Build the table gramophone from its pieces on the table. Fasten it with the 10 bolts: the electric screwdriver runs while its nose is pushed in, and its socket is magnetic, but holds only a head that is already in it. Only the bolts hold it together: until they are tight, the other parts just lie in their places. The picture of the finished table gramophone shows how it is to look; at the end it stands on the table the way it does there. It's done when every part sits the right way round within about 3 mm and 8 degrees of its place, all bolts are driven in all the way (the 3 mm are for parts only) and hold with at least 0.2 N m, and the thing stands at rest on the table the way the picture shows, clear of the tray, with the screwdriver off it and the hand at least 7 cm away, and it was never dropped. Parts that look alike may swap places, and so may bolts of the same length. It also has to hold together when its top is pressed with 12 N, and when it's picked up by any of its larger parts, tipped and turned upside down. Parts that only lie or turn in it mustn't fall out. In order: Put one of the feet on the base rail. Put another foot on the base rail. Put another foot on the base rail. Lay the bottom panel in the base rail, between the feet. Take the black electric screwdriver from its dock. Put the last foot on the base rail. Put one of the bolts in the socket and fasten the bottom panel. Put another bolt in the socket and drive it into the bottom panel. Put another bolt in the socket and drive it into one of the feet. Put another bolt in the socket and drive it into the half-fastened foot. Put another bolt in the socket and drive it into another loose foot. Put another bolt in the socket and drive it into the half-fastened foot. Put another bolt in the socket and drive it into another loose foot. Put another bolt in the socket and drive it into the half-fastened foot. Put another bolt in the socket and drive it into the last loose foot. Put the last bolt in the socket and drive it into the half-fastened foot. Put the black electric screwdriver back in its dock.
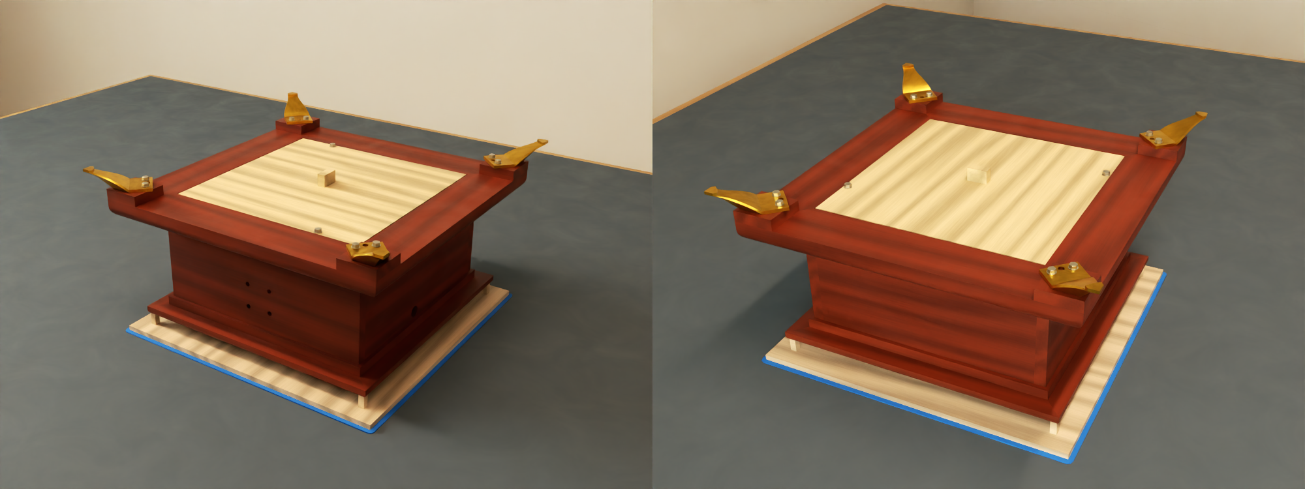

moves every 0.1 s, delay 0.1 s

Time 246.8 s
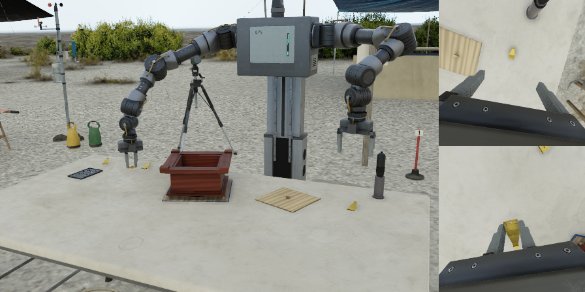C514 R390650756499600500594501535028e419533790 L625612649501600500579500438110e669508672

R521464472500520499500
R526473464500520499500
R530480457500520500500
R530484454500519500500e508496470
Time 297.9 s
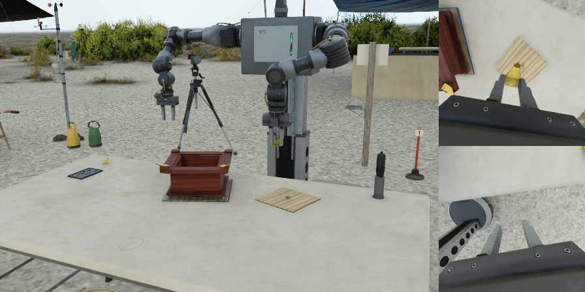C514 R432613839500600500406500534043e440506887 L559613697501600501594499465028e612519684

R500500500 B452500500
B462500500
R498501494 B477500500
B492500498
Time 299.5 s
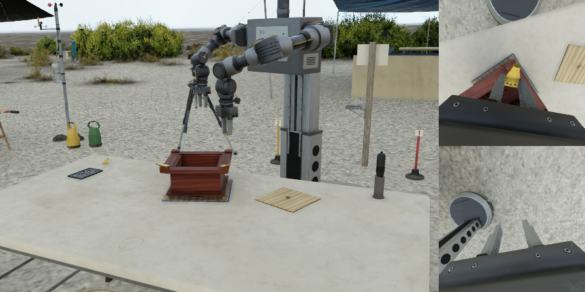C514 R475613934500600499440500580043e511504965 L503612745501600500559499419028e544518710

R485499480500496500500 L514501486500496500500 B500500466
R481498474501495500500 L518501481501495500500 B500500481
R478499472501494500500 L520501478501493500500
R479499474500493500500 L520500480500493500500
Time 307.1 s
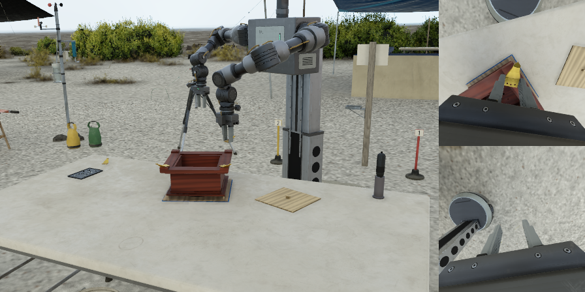C514 R470613927500600500436500577043e502506965 L506623741502600501563499423028e545525705

L500518500
L500514500
L500510501
L500506501
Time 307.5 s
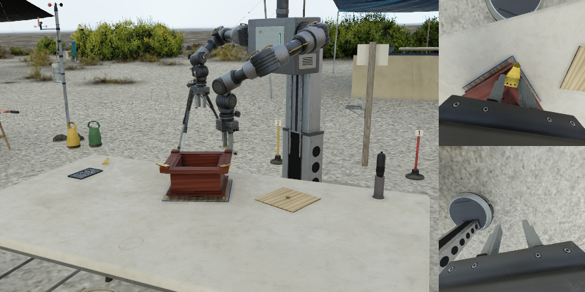C514 R470613927500600500436500577043e502506965 L506629741502600501563500423028e545530707

hold
hold
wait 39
L500501500500499501500
L500503500
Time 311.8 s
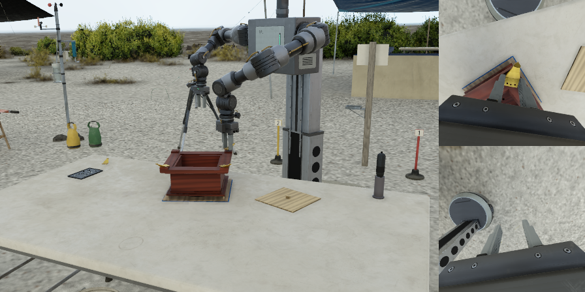C514 R470613927500600500436500577043e502506965 L506630741501600501564500423028e545530707

L500504500
L500503500
L500502500
L500502500
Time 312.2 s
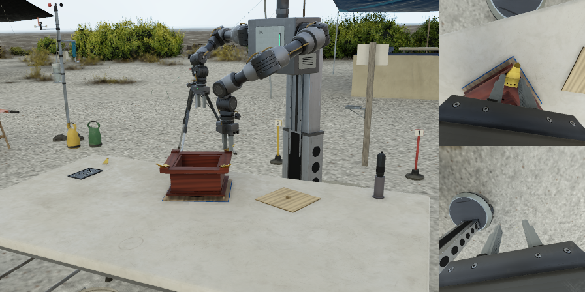C514 R470613927500600500436500577043e502506965 L506631741501600501564500423028e546531707

L500502500
hold
L500501500
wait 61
L500501500500500500515
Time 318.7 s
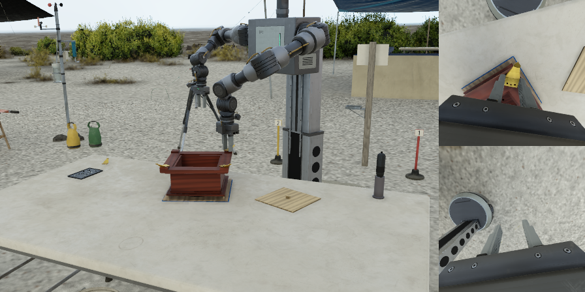C514 R470613927500600500436500577043e502506965 L506632741501600501564500423028e546532707

hold
hold
L501501499
L501500499
L501495499
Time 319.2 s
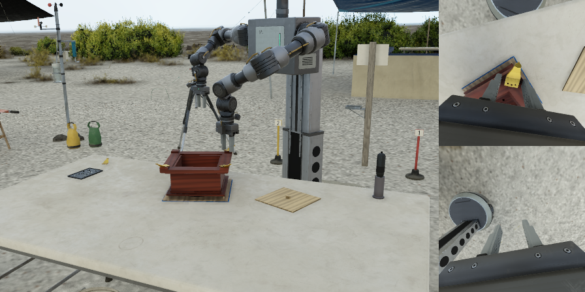C514 R470613927500600500436500577043e502506965 L506632742501600501564500423043e545532707

L501488499
L500477499500497500500
L502469498500493500500
L508470492500486500500
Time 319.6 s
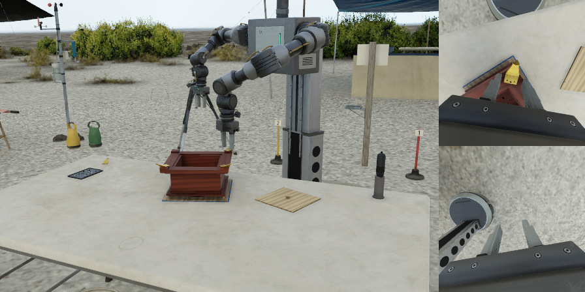C514 R470613927500600500436500577043e502506965 L506626741501600501566500425043e546527705

L515478485500480499481
L524494475500476499500
L530508469500474500500e533504475
L537519465500474500500
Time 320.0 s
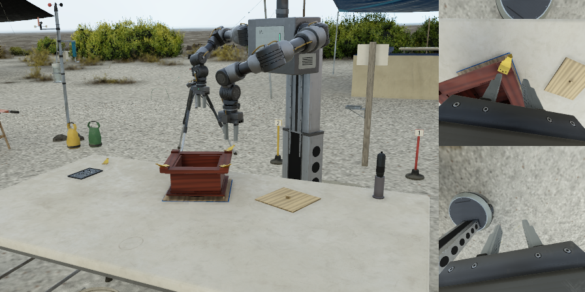C514 R470613927500600500436500577043e502506965 L513619734501600501584500446028e556525696

L538522465500474500500
L539524464500474500500
L538525463500474500500
L538525463499475500500
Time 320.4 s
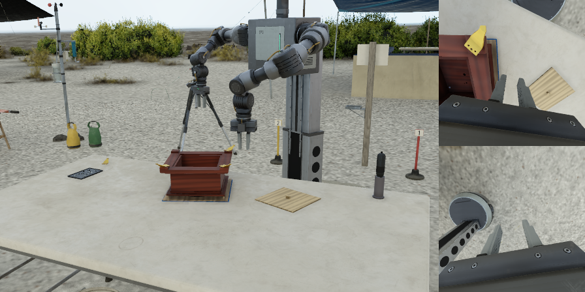C514 R470613927500600500436500577043e502506965 L528628720500600501598500479024e573531687

L538524463499475500500
L537523464500475500500e541507489
L537523464500474500500
L536524464500475500500
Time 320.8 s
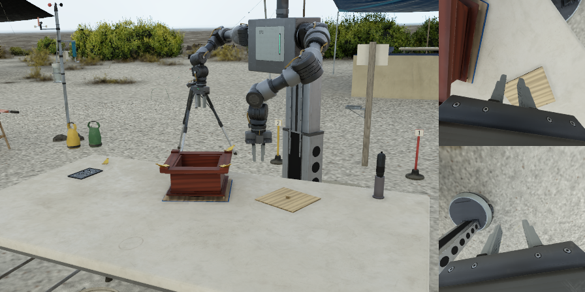C514 R470613927500600500436500577043e502506965 L542637705500600501599500514024e589534682

L537525464500475500500
L537525463500475500500
L536525464499475500500
L532524468499477500500
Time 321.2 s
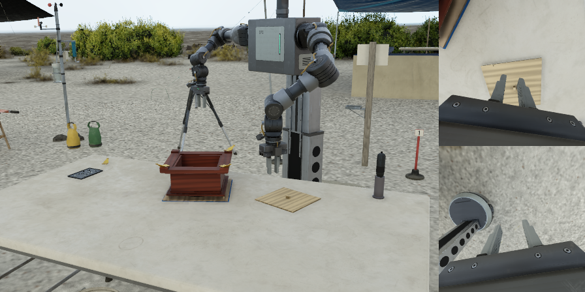C514 R470613927500600500436500577043e502506965 L557647690500600501588499547024e603538681

L528523473499480501500
L521523480500485501500
L514522487500491500500e502510504
L505518493500496500500
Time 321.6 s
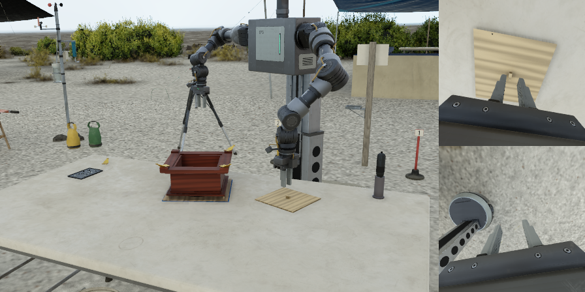C514 R470613927500600500436500577043e502506965 L567657680500600500574500568024e608543683

L502513497
L500507499
L500503500
hold
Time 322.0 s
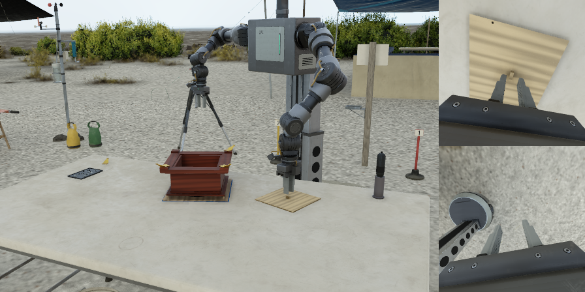C514 R470613927500600500436500577043e502506965 L567662679500600500572500569024e607545684

hold
hold
hold
hold
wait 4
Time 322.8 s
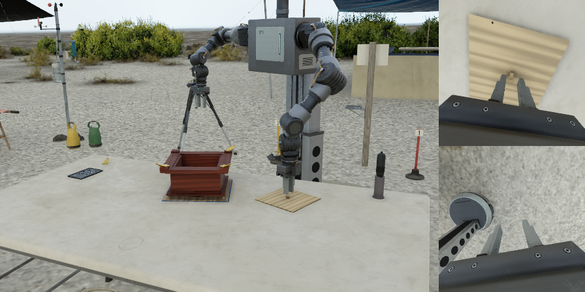C514 R470613927500600500436500577043e502506965 L567662679500600500572500569024e607545684

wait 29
L499505500
L498510500500499500500
L498512500
L499511499
L499509500499500500500
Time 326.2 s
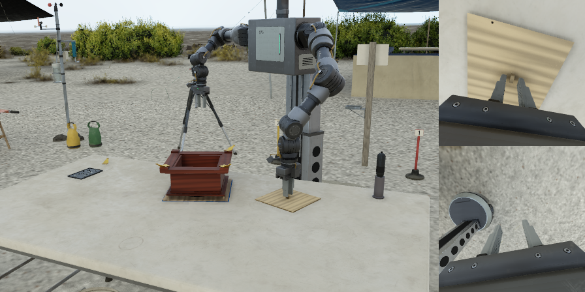C514 R470613927500600500436500577043e502506965 L567665679500600500572500570024e605548685

L500506501
L501503500
hold
hold
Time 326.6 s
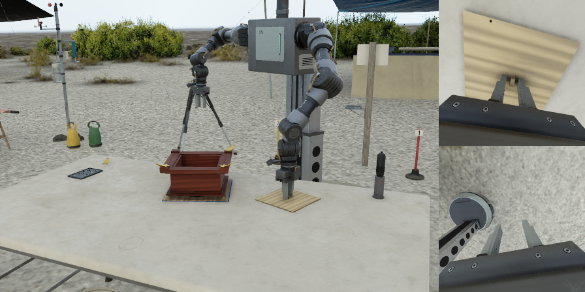C514 R470613927500600500436500577043e502506965 L567667679500600499572500570024e604549686

L500500500500500500476
hold
hold
hold
hold
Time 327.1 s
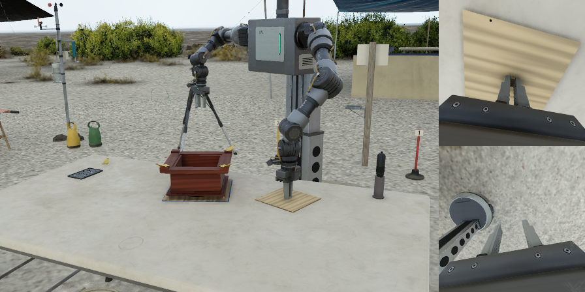C514 R470613927500600500436500577043e502506965 L567667679500600499572500570007e604549686

hold
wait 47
L500496500
L500490500
L500479500500503500500
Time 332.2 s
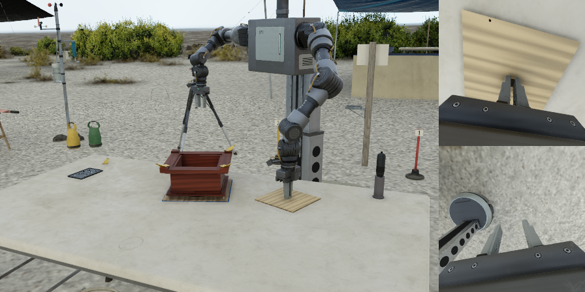C514 R470613927500600500436500577043e502506965 L567667679500600499572500570007e605548685

L500468500500509500500
L499458499500519500500
L499452500501528499500e509464486
L498449501501536499500
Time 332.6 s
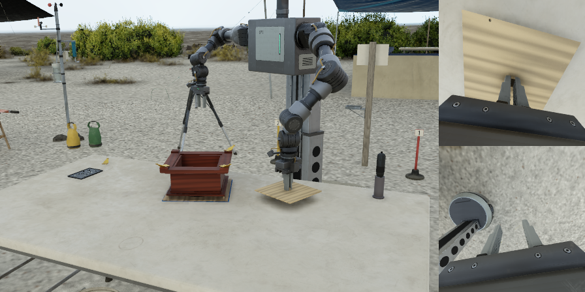C514 R470613927500600500436500577043e502506965 L567653679500600499583501556007e610537680

L496449502500541499500
L492453503500543500500
L486457504501543500500
L479464507501543499500e485477496
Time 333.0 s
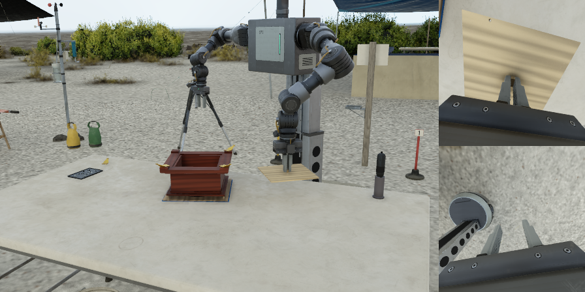C514 R470613927500600500436500577043e502506965 L564634680500600499600500504007e612525677

L471469509500543499500
L462475513500544499500
L457479515500543499500
L454482517500543499500e454488504
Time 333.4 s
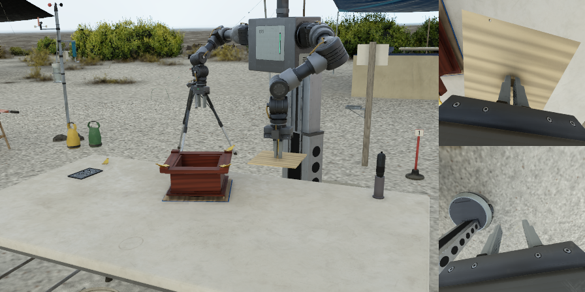C514 R470613927500600500436500577043e501506964 L552622684501600500584499446007e599518677

L453484518500543500500
L452486518500543500500
L451489517501543500500
L450491516501543500500
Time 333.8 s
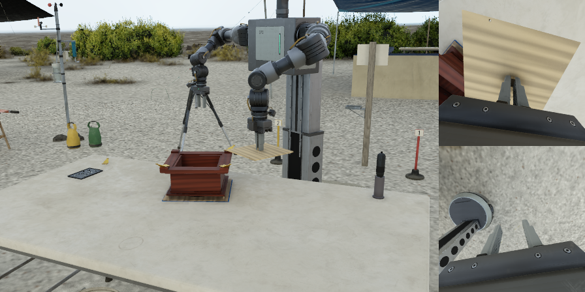C514 R470613927500600500436500577043e502506965 L533616691501600499540499408007e580514681

L450493516500543500500e449490520
L449493516500543500500
L450495517500543500500
L450498518500544499500
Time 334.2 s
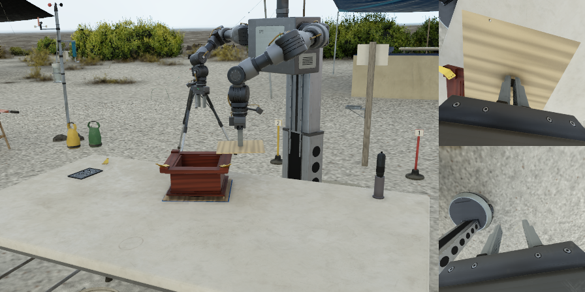C514 R470613927500600500436500577043e501505964 L514614698502600500481500402007e561511690

L449501519500544500500
L449503519500543500500
L448503518500543500500
L449504518500544500500e456511550
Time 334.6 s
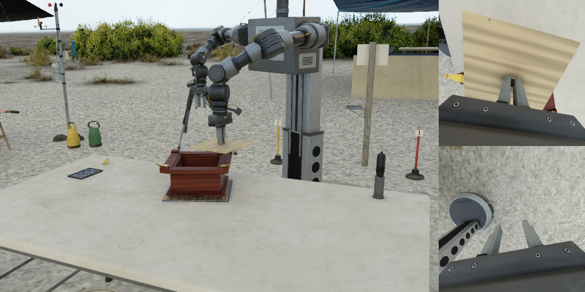C514 R470613927500600500436500577043e501506964 L493614705502600499429501430007e541511706

Re501502500 L453506518500543499500
L463511515500541499500
L472518511501538500500
L483520506501530500500
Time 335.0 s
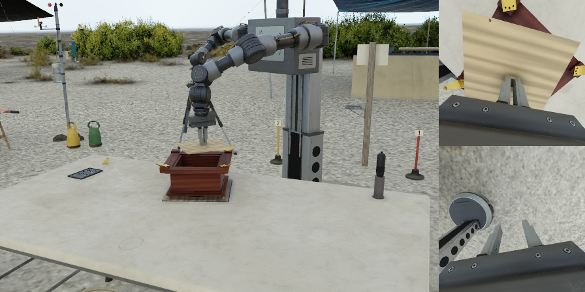C514 R470613927500600500436500577043e502506965 L476618712503600498402503480007e528519727

L493523503500521500500
L499521500500513501500
L501518499500506501500
L501513498e501521514
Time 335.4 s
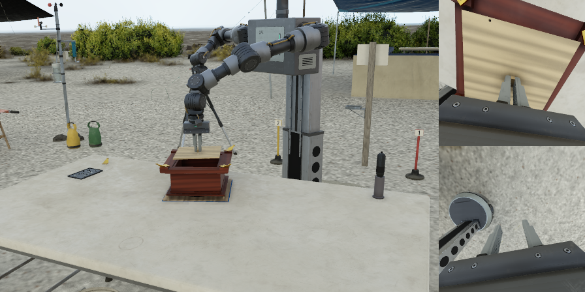C514 R470613927500600500436500577043e502506965 L473626713502600499400502508007e527528733

Re500500500 L500509500
Le500514512
L500502500
hold
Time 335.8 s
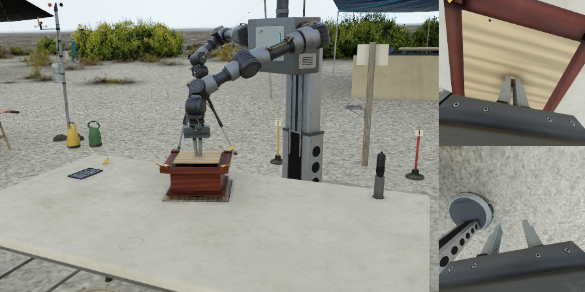C514 R470613927500600500436500577043e502506965 L473629713502600499400502508007e527534738

hold
hold
hold
hold
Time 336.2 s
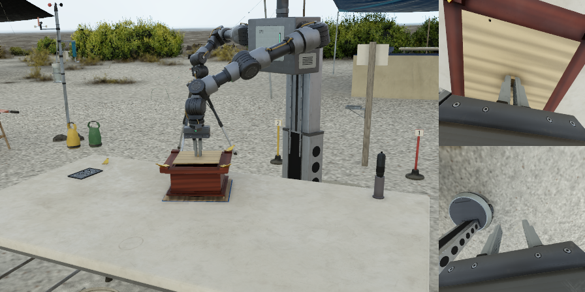C514 R470613927500600500436500577043e501506964 L473629713502600499400502508007e527534738

hold
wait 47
L501500500
L501501500
hold
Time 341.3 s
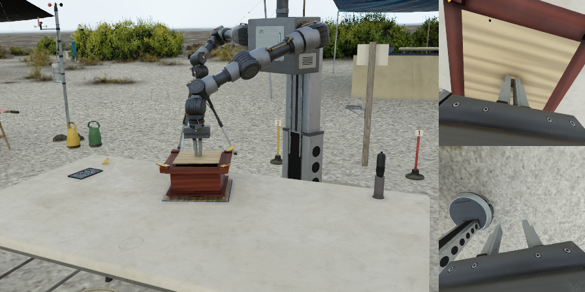C514 R470613927500600500436500577043e501506964 L473630713502600499400502508007e527534738

hold
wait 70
L501500500
L503500502 B503500500
L506500503 B506500500
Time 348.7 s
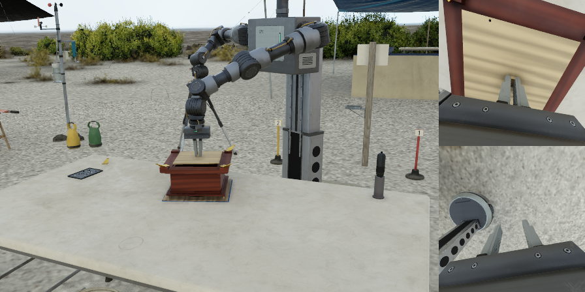C514 R470613927500600500436500577043e501506964 L474630713502600498400502508007e527533737

L507500504 B508500500
L509501506 B510500500
L511499508 B513500500
L513499509 B515500500
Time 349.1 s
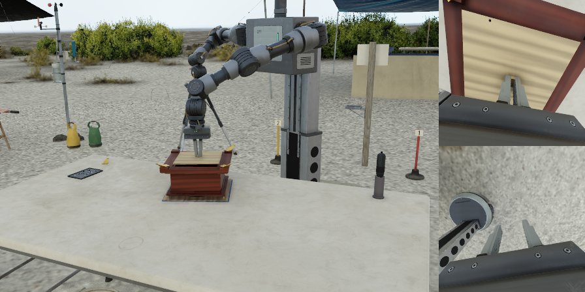C514 R466613924500600500436500577043e497506962 L473630713502600498400502508007e525528727

L513499509 B515500500
L513500509 B514500499
L513499509 B514500499
L512499509 B513500500
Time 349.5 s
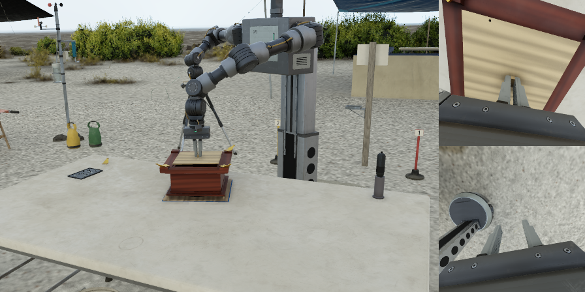C514 R461613921500600500436500577043e493506958 L473630713502600498400502508007e523525716

L510499507 B511500500
L509500505 B509500500
L507499504 B507500500
L504499503
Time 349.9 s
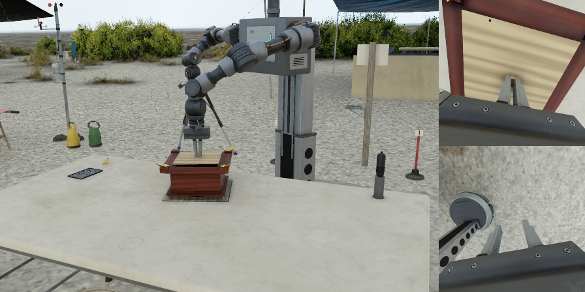C514 R457613919500600500436500577043e489506956 L473630713502600499400502508007e522524710

hold
hold
hold
hold
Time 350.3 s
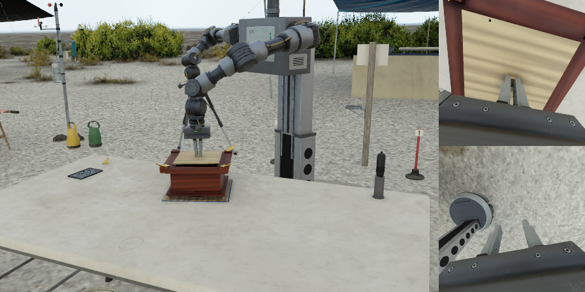C514 R458613919500600500436500577043e489506956 L474630714502600498400502508007e522524710

hold
hold
hold
hold
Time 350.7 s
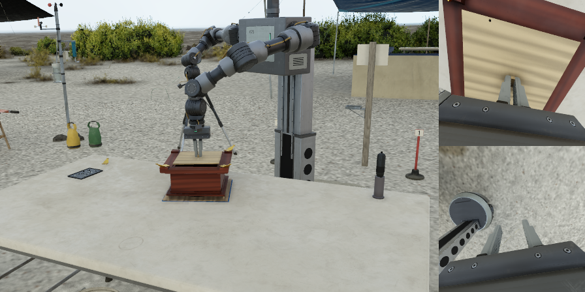C514 R457613919500600500436500577043e489506956 L473630713502600499400502508007e522524710

hold
hold
hold
hold
hold
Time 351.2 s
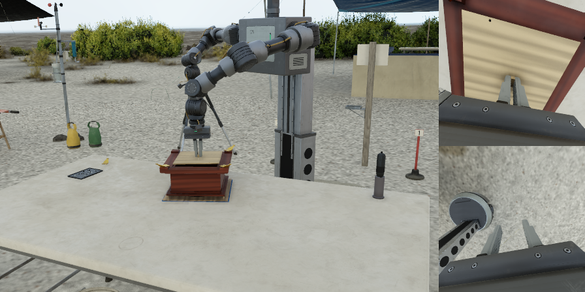C514 R458613919500600500436500577043e489506956 L473630714502600499400502508007e522524710

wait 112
L500502501502501500500
L499504501504501500500
L500505501
L500504500
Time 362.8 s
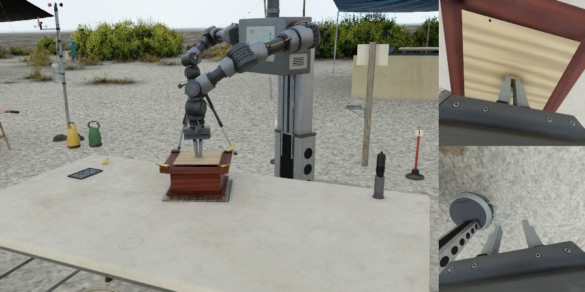C514 R458613919500600500436500577043e489506956 L473631714502600502400502509007e522525710

L499503499
L498501499
L498500499
L498500499
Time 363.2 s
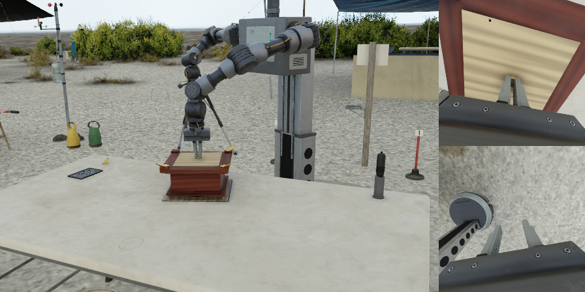C514 R458613919500600500436500577043e489506956 L473632714502600502400502509007e521526711

hold
L499501499
L499502499499500501500
L499503499
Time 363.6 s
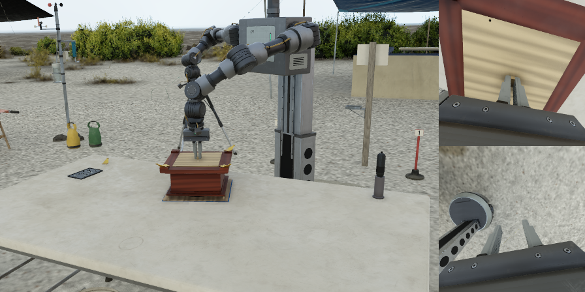C514 R458613919500600500436500577043e489506956 L473633713502600502400502509007e521526711

L499503499499500501500
hold
L500503500499500501500
L500503500
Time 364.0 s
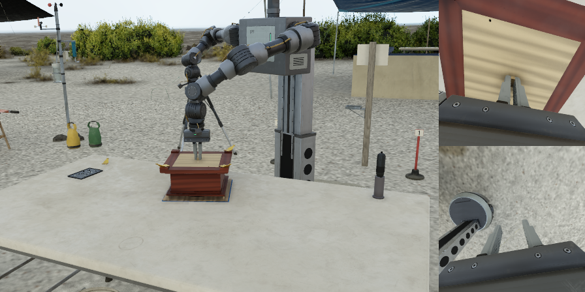C514 R458613919500600500436500577043e489506956 L473633713501600501400501509007e522527711

hold
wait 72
L500502500500500500517
hold
hold
